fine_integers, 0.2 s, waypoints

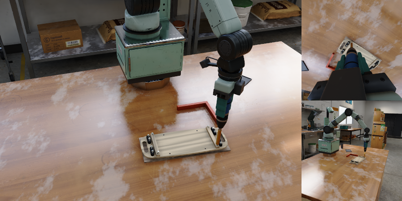R 515 88 944, 0 1 -100, 62 -78 0, 36. Camera 1178 -361 1541, -77 24 -59, 30 95 0
51545,8787,94359,-29630,-10328,-98,3619

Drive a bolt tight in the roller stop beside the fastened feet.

51450,8817,94459,-30389,-7839,-103,2676
